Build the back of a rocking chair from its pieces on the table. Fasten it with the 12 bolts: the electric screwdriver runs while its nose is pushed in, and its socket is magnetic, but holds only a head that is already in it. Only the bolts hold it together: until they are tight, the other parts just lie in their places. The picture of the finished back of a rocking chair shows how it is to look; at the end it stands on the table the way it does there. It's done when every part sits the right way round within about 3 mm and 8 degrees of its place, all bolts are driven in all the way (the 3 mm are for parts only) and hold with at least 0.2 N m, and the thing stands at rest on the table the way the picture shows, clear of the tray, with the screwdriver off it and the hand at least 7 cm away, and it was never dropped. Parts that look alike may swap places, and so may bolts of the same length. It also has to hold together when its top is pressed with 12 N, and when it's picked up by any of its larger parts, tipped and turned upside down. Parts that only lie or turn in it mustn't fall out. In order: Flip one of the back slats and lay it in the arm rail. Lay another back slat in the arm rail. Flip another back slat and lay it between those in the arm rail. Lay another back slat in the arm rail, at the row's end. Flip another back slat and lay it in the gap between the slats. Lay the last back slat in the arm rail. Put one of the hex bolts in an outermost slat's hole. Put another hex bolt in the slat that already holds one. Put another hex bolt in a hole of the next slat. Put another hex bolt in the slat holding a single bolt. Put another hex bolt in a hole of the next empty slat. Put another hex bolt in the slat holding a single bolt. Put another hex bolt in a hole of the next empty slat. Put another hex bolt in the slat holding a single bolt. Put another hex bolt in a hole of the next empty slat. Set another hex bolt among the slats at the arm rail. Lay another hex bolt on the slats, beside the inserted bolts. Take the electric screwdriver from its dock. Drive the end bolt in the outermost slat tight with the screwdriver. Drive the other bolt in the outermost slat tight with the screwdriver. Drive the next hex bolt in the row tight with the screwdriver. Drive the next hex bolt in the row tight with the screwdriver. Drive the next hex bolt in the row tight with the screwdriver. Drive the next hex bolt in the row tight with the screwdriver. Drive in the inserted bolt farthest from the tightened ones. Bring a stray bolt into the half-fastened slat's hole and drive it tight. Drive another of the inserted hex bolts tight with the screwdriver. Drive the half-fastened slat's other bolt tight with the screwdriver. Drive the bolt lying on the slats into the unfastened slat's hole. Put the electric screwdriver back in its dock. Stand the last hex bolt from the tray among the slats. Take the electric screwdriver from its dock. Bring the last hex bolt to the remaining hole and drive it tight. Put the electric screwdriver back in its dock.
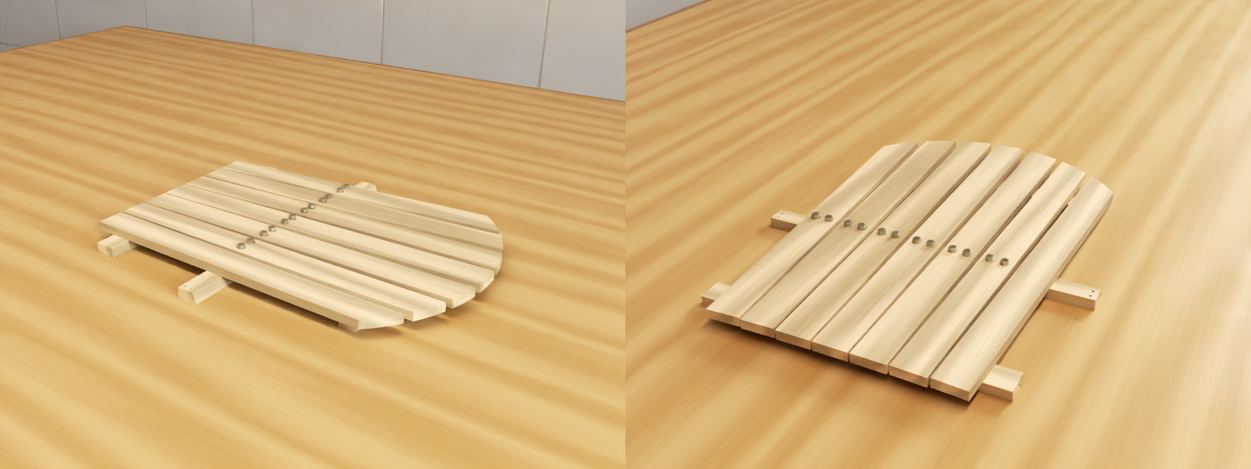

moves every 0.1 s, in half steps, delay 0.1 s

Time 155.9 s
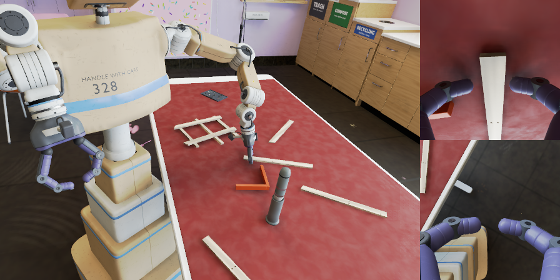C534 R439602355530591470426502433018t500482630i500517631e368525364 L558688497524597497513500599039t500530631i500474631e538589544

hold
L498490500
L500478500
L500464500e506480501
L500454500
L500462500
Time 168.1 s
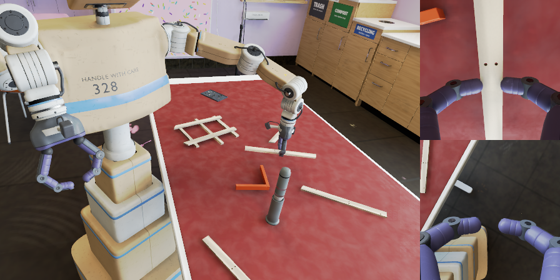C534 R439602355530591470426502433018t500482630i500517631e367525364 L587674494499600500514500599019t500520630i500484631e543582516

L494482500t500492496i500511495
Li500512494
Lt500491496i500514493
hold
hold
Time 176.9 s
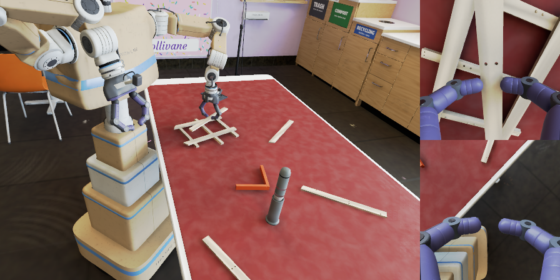C534 R456602413537591478445502416018t500482630i500517631e384525404 L509674558501600501578500438018t500519631i500485631e515577603

L465512485500542500500
L474520489500530500500
L483528496500516500500
L492526498500508500500
L496520501
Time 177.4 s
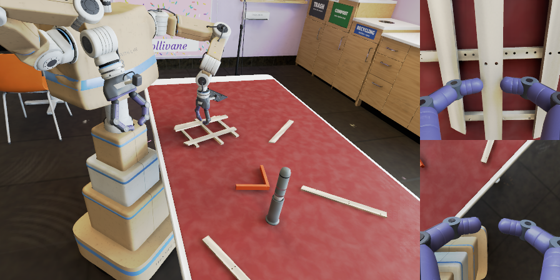C534 R456602413537591478445502416018t500482630i500517631e384525404 L501679555501600502553501415018t500519631i500485631e516581596

L498510501
hold
L500498502
hold
hold
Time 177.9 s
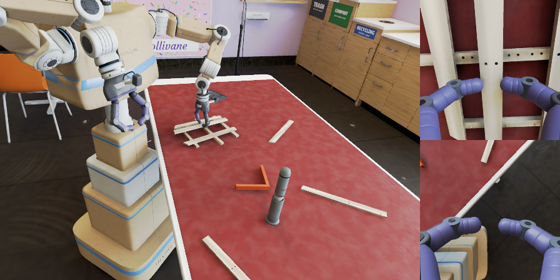C534 R456602413537591478445502416018t500482630i500517631e384525404 L500682555501600502552501415018t500519631i500485631e515583596

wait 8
L498500500
L498506501
L498510501
L500510502
L500508502
hold
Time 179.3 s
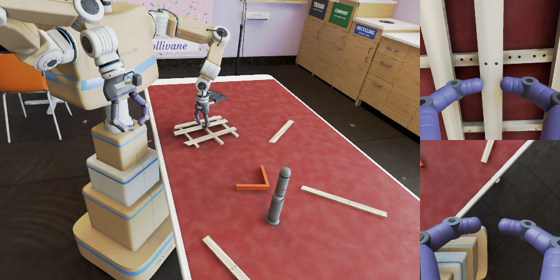C534 R456602413537591478445502416018t500482630i500517631e384525404 L500684555501600502552501415018t500519631i500485631e515584596

hold
hold
hold
hold
hold
hold
hold
hold
hold
hold
hold
hold
hold
L500498502
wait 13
L498500500
L498504500
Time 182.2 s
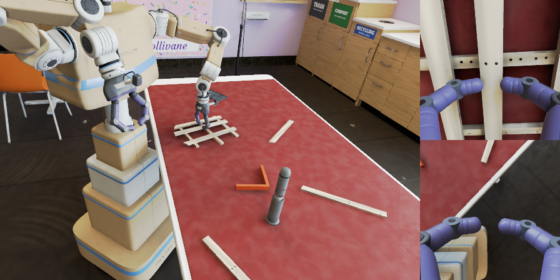C534 R456602413537591478445502416018t500482630i500517631e384525404 L501685555501600502552501415018t500519631i500485631e515585596

L498504501
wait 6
Lt500494497i500509496
Lt500499499i500502499
Lt500502500i500498500
Lt500504500i500496500
Lt500506500i500494500
Lt500502500i500494500
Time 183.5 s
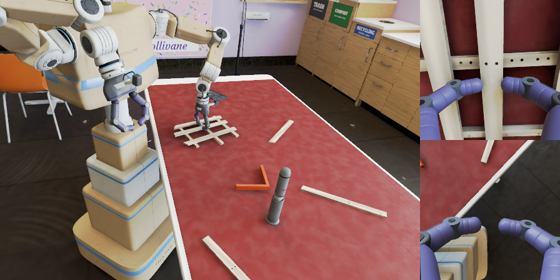C534 R456602413537591478445502416018t500482630i500517631e384525404 L501686555501600502552501415021t500521630i500484631e515585596

hold
Lt500498500
Li500500499
hold
L500490500t500505500i500495500
L500472502
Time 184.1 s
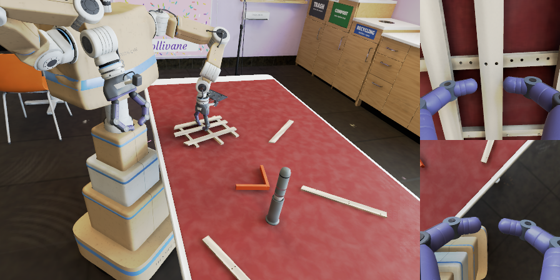C534 R456602413537591478445502416018t500482630i500517631e384525404 L501686555501600502552501415028t500523630i500478631e515585596

L500456502i500495500
L498450501e506466501
L498458500
L498478500
hold
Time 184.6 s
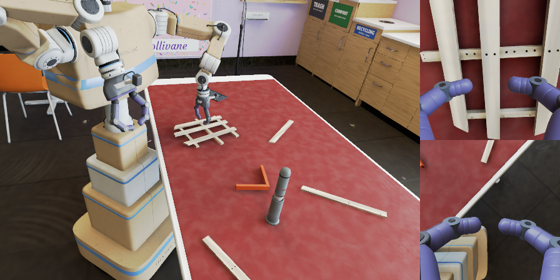C534 R456602413537591478445502416018t500482630i500517631e385525403 L501676555501600501552500415038t500528630i500473631e516579597

hold
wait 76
L500496502
L500488502
L500474500499500498500
L505456495497500495500
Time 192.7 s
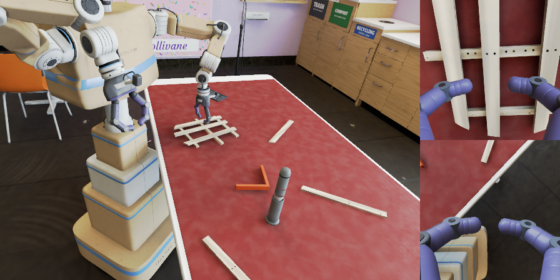C534 R456602413537591478445502416018t500482630i500517631e385525403 L501675555501600501552501415038t500528630i500473631e516578597

L513438491496500493500
L522418485494500490500e504440501
Re504500499 L530406481495500488500e500420498
L534400480493500488500e496416501
L535398478491500485500e490412506
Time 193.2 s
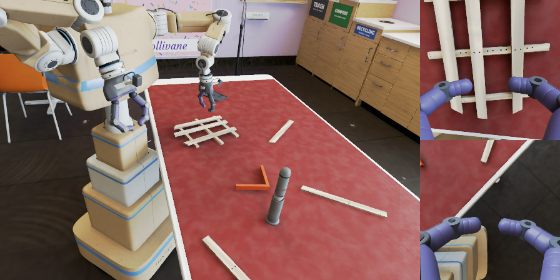C534 R456602413537591478445502416018t500482630i500517631e384526404 L507655551510599496552491415038t500528630i500473631e516566599

L534402482491500485500e483420510
L535400484491500485500e476420513
L536396480491500485500
L536396478491500485500e470430511
L536398478491500485500
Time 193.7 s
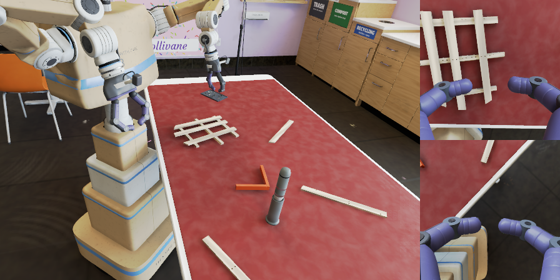C534 R456602413537591478445502416018t500482630i500517631e385524403 L517629546523596487550477416038t500528630i500473631e512544603

L536396478492502483500e468444511
L530408481493502486500e469448507
L527418482493500488500e468452502
L520438486494500490500
L513458491496500493500
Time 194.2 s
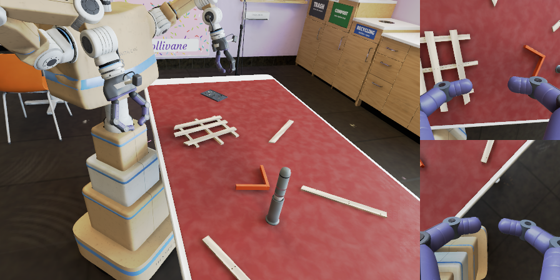C534 R456602413537591478445502416018t500482630i500517631e385525403 L526605540535592480546465418038t500528630i500473631e503529606

L507476496
L502490499
hold
hold
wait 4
B504497499
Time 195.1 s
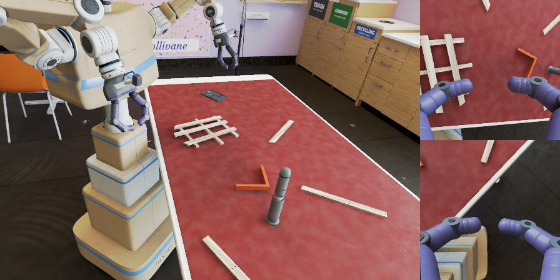C534 R456602413537591478445502416018t500482630i500517631e385525403 L528601539537591479545463418038t500528630i500473631e501527606

B511490496
B518483493
B525477491
B531472488
B536467486
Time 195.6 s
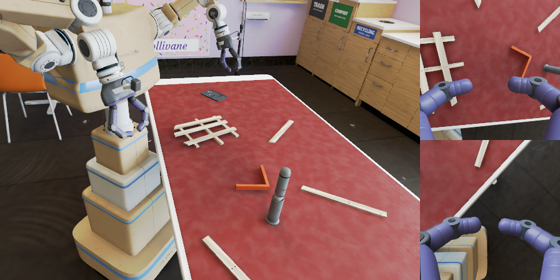C534 R457602403536591478444502417018t500482630i500517631e386525394 L531601528537591479543463418038t500528630i500473631e506527595

B540463485
B544460484
B543460484
B543460483
B540463484
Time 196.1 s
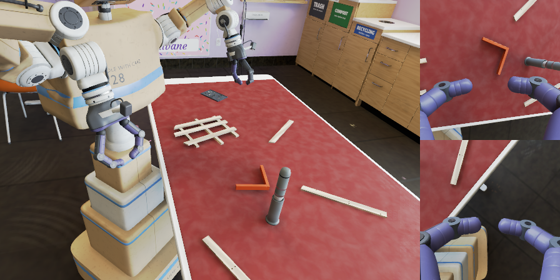C534 R458602372535591476439502421018t500482630i500517631e387525368 L540601493535591477539463415038t500528630i500473631e518527562

B537466486
B533470488
B527476490
B521481492
B513488495
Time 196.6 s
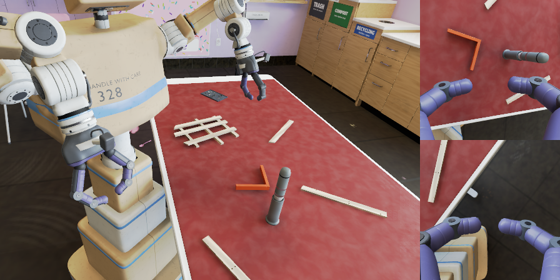C534 R458602345534591474435502424018t500482630i500517631e386525345 L545601462534591475534463414038t500528630i500473631e527527532

B506495498
B505497499
B510493497
B517488494
B524484492
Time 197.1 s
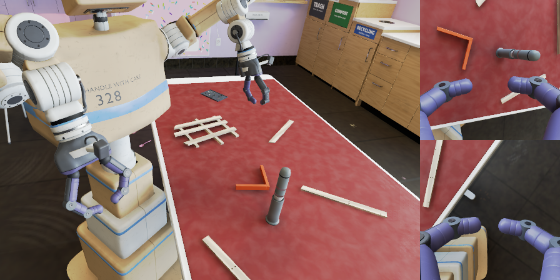C534 R458602340533590473434502425018t500482630i500517631e386525339 L546600455534590474533463413038t500528630i500473631e529527524

B530480491
B535476489
B539472487
B541471487
B544470486
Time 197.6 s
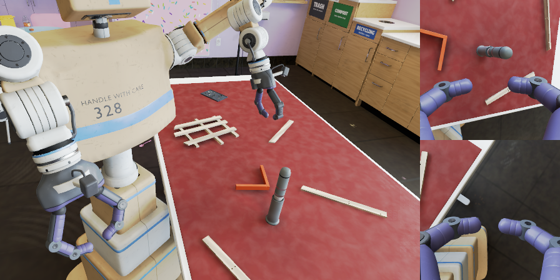C534 R460602318532591472432502427018t500482630i500517631e388525321 L553601430533591473530463412038t500528630i500473631e538527500

B545469486
B545469486
B542471487
B539473487
B534477489
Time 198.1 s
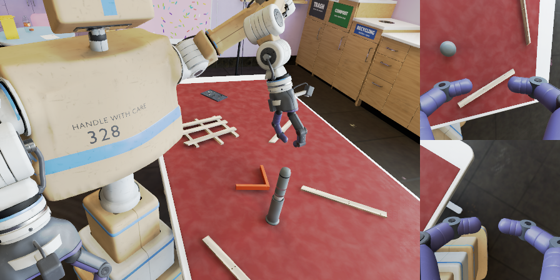C534 R461602289531591471428502431018t500482630i500517631e389525296 L559601396531591472525463411038t500528630i500473631e548527468

B530479490
B523484492
B517489495
B509494497
hold
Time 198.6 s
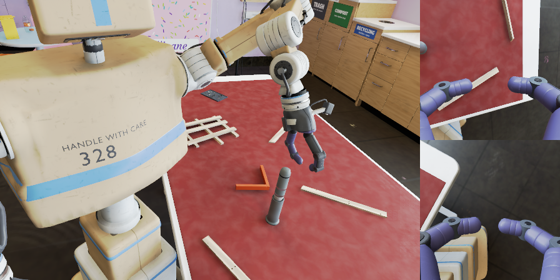C534 R460603271530591470426502433018t500482630i500517631e389525281 L562601375531591471522463410038t500528630i500473631e554527448

hold
hold
hold
hold
hold
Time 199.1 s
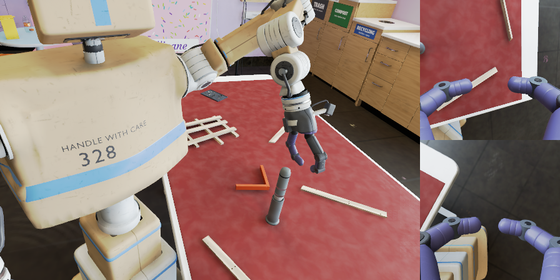C534 R460602271530591470426502433018t500482630i500517631e389525280 L562601375530591470522463410038t500528630i500473631e554527446

hold
hold
hold
hold
hold
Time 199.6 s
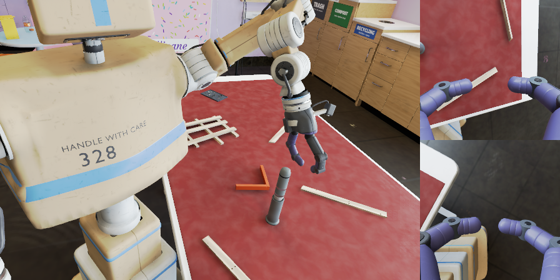C534 R460602271530591470426502433018t500482630i500517631e389525280 L562601375530591471522463410038t500528630i500473631e554527446

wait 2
R498502501e504516491 L498502501e507516496
R498514501e507542481 L498514501e518542492
R500530502e508568475 L500530502e523566489
R500544502e510582476 L500544502e521582489
R498554501e510592478 L498554501e518588488
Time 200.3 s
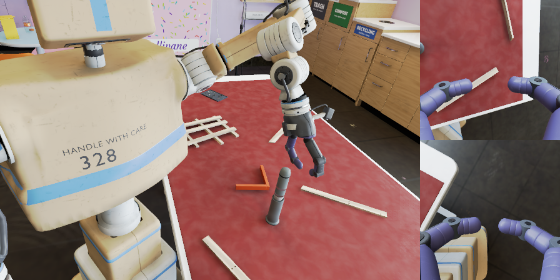C534 R460606271530591470426502433018t500482630i500517631e390532277 L562604375530591470522463410038t500528630i500473631e557534445

R498560501e511596482 L498560501e510580492
R498562501e509590488 L498562501e501572496
R500562502e507578498 L498562501e497570497
R500558502e503566505 L498558501e494566499
R500548502e500558508 L498548501e492558500
